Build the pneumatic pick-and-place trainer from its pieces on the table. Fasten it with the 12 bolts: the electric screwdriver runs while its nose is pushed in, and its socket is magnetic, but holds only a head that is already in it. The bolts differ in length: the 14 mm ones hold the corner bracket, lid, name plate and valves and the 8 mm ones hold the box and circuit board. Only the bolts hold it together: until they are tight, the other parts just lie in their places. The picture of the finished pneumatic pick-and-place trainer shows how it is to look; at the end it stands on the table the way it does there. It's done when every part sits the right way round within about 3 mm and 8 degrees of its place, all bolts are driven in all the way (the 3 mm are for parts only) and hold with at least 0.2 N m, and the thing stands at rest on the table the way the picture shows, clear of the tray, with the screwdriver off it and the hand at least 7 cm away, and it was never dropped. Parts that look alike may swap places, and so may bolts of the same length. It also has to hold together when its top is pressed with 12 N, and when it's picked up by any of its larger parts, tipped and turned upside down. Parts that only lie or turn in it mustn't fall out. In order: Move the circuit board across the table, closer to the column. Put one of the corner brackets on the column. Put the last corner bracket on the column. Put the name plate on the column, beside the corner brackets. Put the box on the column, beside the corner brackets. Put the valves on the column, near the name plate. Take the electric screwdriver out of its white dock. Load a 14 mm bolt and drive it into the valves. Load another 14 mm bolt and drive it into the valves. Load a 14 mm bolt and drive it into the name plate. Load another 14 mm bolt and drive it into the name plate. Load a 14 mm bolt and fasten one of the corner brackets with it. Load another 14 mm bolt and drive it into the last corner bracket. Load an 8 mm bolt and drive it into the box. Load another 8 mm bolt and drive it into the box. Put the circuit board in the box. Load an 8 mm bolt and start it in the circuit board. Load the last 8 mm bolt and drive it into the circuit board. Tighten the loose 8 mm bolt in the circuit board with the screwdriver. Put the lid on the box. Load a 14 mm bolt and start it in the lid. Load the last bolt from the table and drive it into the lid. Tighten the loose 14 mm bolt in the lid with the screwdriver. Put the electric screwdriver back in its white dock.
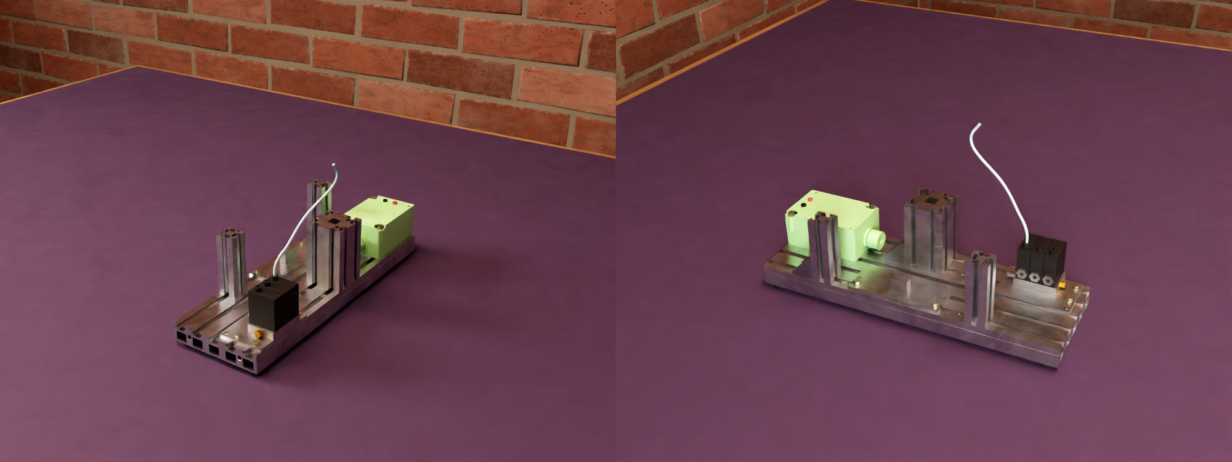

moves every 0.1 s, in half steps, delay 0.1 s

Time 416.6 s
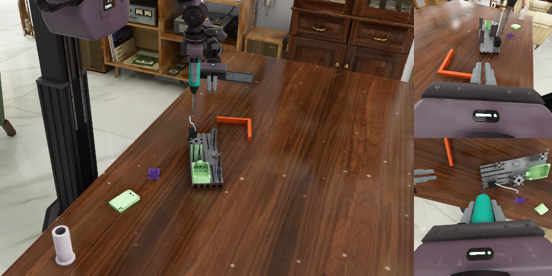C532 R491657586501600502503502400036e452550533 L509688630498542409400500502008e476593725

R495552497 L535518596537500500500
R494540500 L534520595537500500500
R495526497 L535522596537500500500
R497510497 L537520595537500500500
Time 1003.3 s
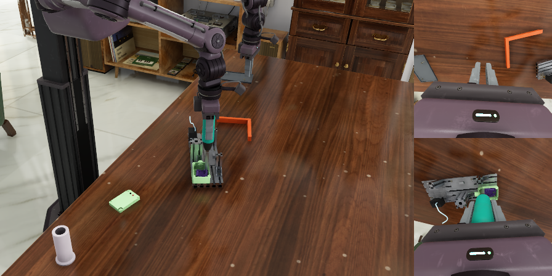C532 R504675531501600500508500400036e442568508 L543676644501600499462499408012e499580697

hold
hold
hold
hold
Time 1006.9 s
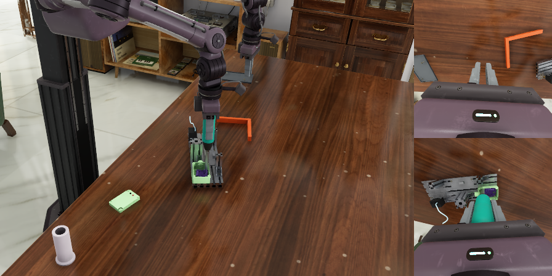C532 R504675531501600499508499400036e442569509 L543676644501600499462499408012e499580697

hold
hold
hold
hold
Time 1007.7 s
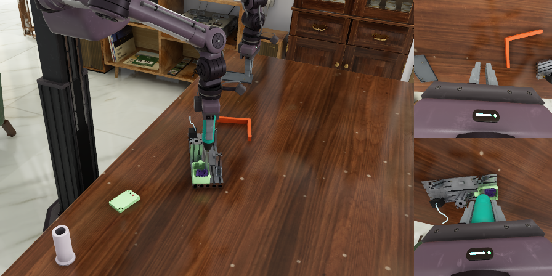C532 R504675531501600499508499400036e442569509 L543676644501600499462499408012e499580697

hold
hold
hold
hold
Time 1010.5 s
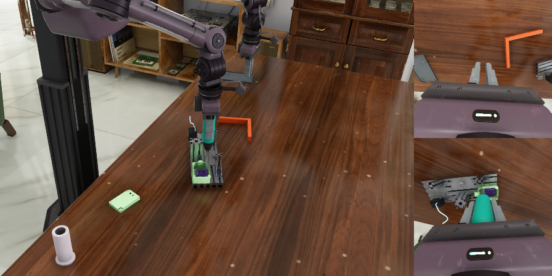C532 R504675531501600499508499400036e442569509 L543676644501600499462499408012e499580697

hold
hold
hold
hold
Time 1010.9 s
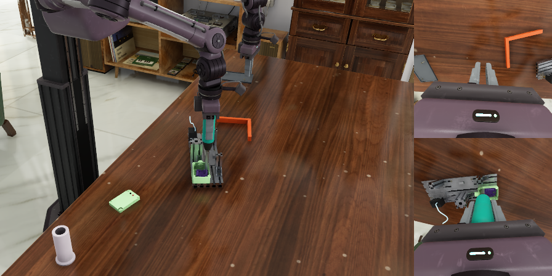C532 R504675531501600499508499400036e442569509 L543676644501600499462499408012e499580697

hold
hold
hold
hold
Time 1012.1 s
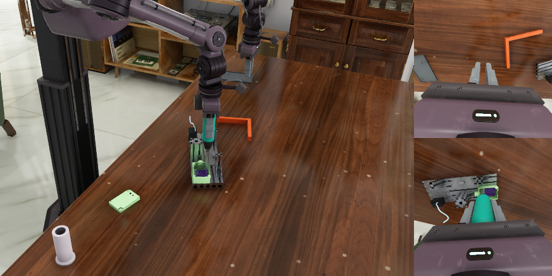C532 R504674531500600499508499400036e442568509 L543676644501600499462499408012e499580697

hold
hold
hold
hold
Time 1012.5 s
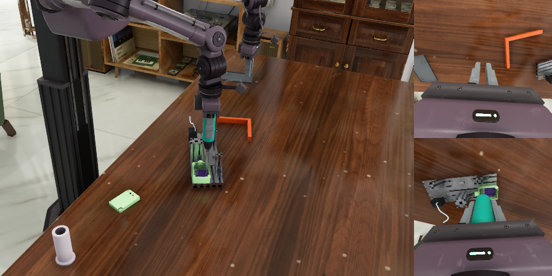C532 R504674531500600499508499400036e442568509 L543676644501600499462499408012e499580697

hold
hold
hold
hold
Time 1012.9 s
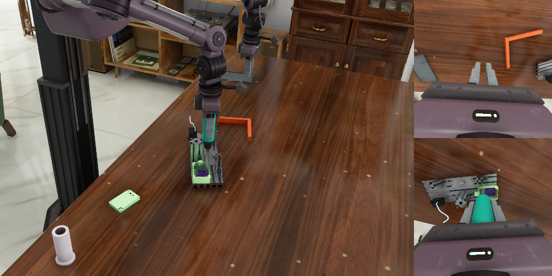C532 R504674531500600499508499400036e442568509 L543676644501600499462499408012e499580697

hold
hold
hold
hold
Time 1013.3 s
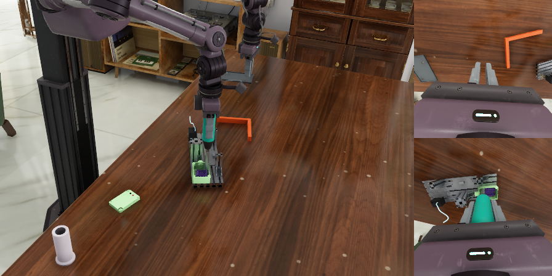C532 R504674531500600499508499400036e442568509 L543676644501600499462499408012e499580697

hold
hold
hold
hold
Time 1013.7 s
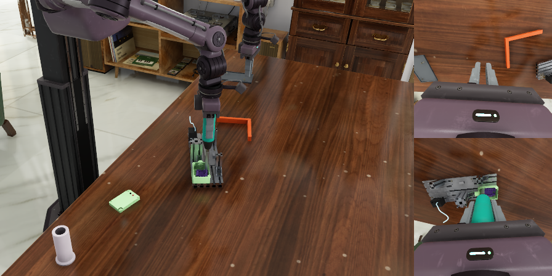C532 R504674531500600499508499400036e442568509 L543676644501600499462499408012e499580697

hold
hold
hold
hold
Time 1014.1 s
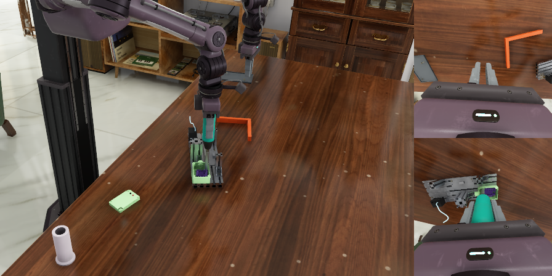C532 R504674531500600499508499400036e442568509 L543676644501600499462499408012e499580697

hold
hold
hold
hold
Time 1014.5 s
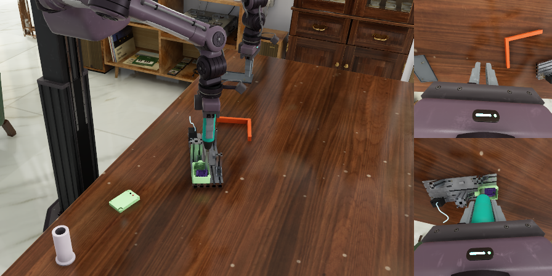C532 R504674531500600499508499400036e442568509 L543676644501600499462499408012e499580697

hold
hold
hold
hold
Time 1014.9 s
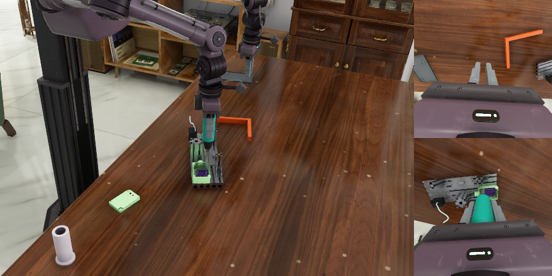C532 R504674531500600499508499400036e442568509 L543676644501600499462499408012e499580697

hold
hold
hold
hold
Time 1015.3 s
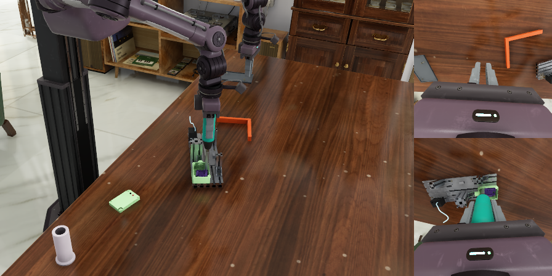C532 R504674531500600499508499400036e442568509 L543676644501600499462499408012e499580697

hold
hold
hold
hold
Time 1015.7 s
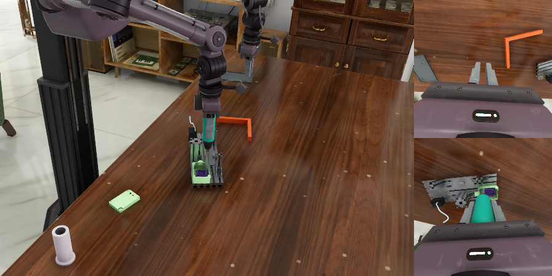C532 R504674531500600499508499400036e442568509 L543676644501600499462499408012e499580697

hold
hold
hold
hold
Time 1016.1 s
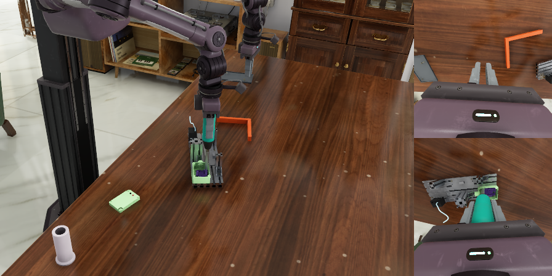C532 R504674531500600499508499400036e442568509 L543676644501600499462499408012e499580697

hold
hold
hold
hold
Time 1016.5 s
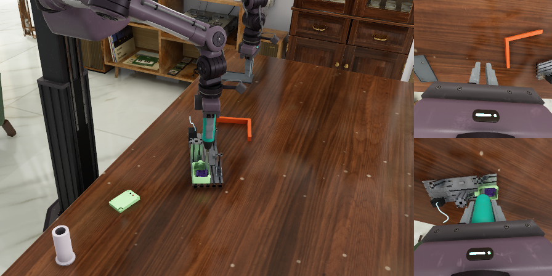C532 R504674531500600499508499400036e442568509 L543676644501600499462499408012e499580697

hold
hold
hold
R497496500
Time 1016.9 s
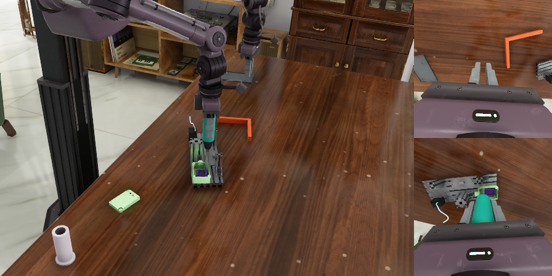C532 R504674531500600499508499400036e442568509 L543676644501600499462499408012e499580697

hold
R499494498
R497492500
R497490500
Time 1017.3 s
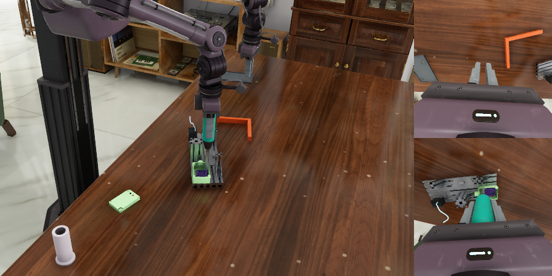C532 R504674531500600499508499400036e442568509 L543676644501600499462499408012e499580697

hold
R497496500
R496498501
hold
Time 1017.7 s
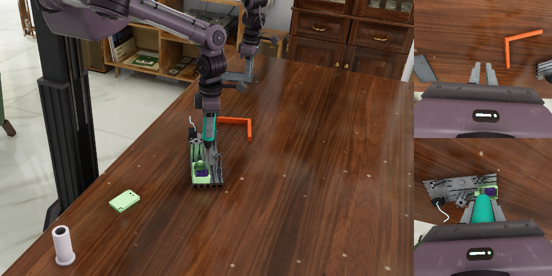C532 R504673531500600499508499400036e442567508 L543676644501600499462499408012e499580697

R494496502
R493496501e504496505
R493496501
R494496502
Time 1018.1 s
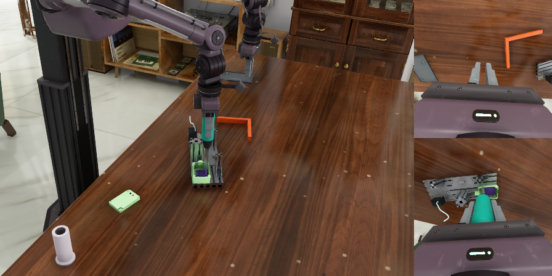C532 R503673531501600499508499400036e441567508 L543676644501600499462499408012e499580697

hold
hold
hold
hold
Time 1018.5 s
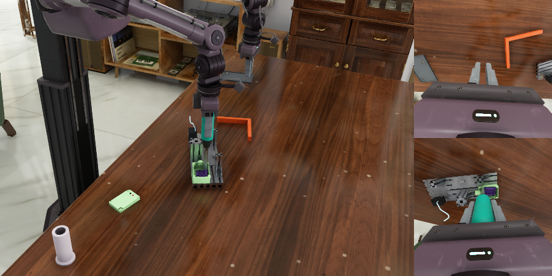C532 R503673532501600499508499400036e441567508 L543676644501600499462499408012e499580697

hold
hold
hold
hold
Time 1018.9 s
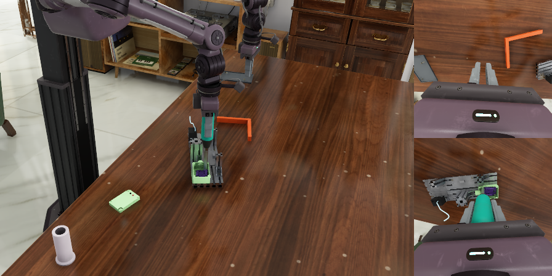C532 R503673532501600499508499400036e441567508 L543676644501600499462499408012e499580697

hold
hold
hold
hold
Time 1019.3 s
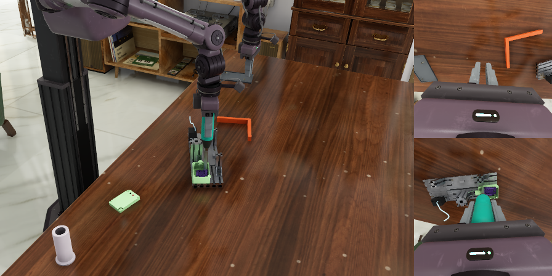C532 R503673532501600499508499400036e441567508 L543676644501600499462499408012e499580697

hold
hold
hold
hold
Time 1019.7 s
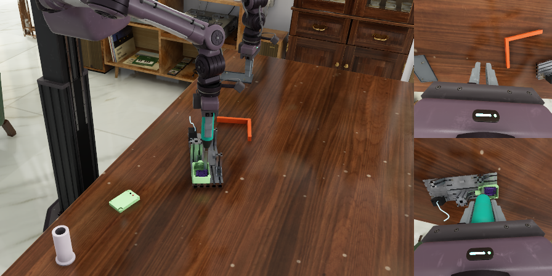C532 R503673532501600499508499400036e441567508 L543676644501600499462499408012e499580697

hold
hold
hold
hold
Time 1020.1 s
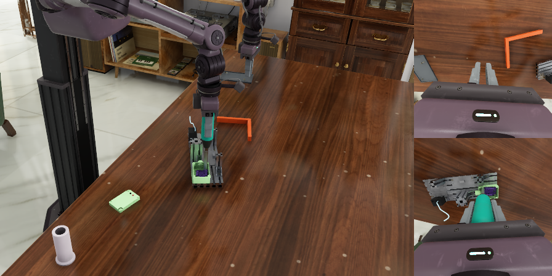C532 R503673532501600499508499400036e441567508 L543676644501600499462499408012e499580697

hold
hold
hold
hold
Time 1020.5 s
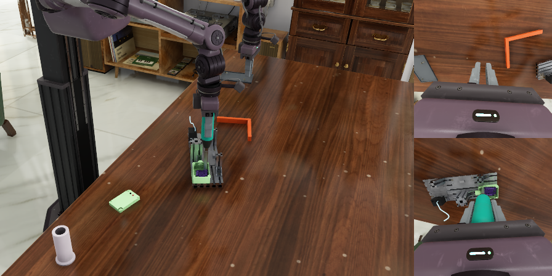C532 R503673532501600499508499400036e441567508 L543676644501600499462499408012e499580697

hold
hold
hold
hold
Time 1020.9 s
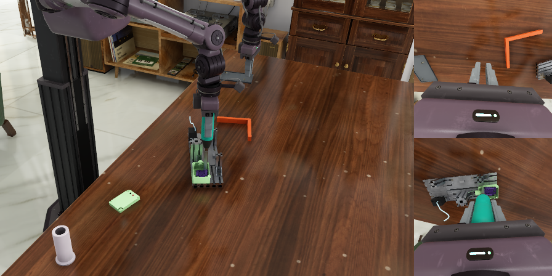C532 R503673532501600499508499400036e441567508 L543676644501600499462499408012e499580697

hold
hold
hold
hold
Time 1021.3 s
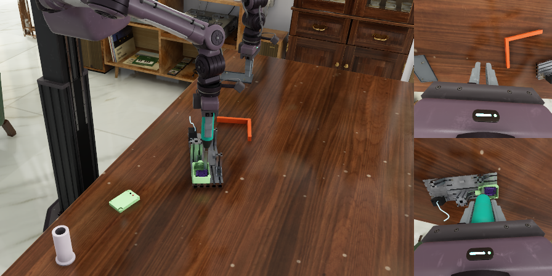C532 R503673532501600499508499400036e441567508 L543676644501600499462499408012e499580697

hold
hold
hold
hold
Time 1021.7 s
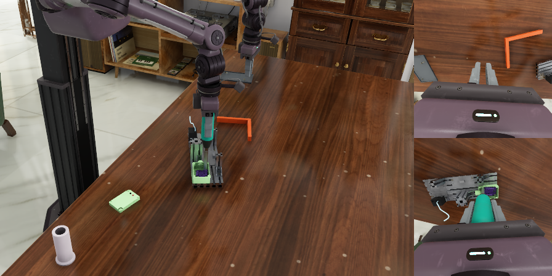C532 R503673532501600499508499400036e441567508 L543676644501600499462499408012e499580697

hold
hold
hold
hold
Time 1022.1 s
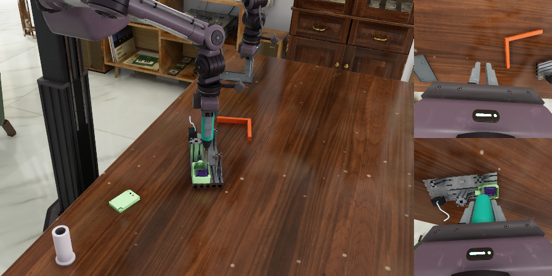C532 R503673532501600499508499400036e441567508 L543676644501600499462499408012e499580697

hold
hold
hold
hold
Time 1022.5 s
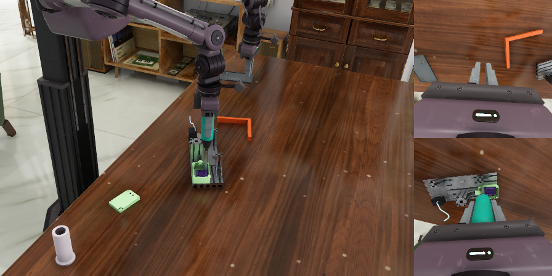C532 R503673532501600499508499400036e441567508 L543676644501600499462499408012e499580697

hold
hold
hold
hold
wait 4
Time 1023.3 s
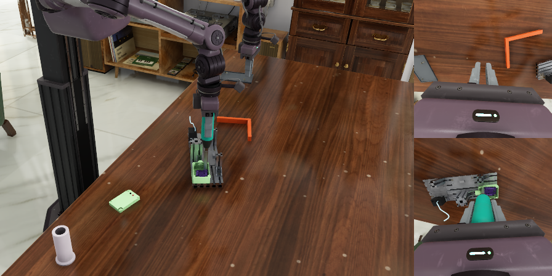C532 R503673532501600499508499400036e441567508 L543676644501600499462499408012e499580697

hold
hold
hold
hold
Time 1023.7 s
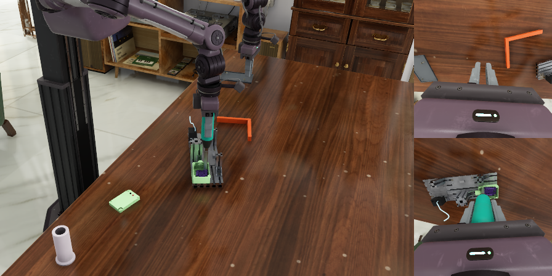C532 R503673532501600499508499400036e441567508 L543676644501600499462499408012e499580697

hold
hold
hold
hold
